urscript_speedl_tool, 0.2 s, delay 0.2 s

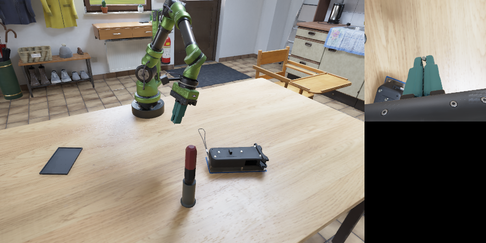R -9 418 708, -26 95 -18, -57 0 82, 6. Camera 584, 2 52 86, 100 -3 0

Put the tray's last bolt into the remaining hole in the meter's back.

speedl(in_tool([-0.091, -0.120, 0.024, 0.41, 0.25, -0.97]), a=5)
rq_move(255)
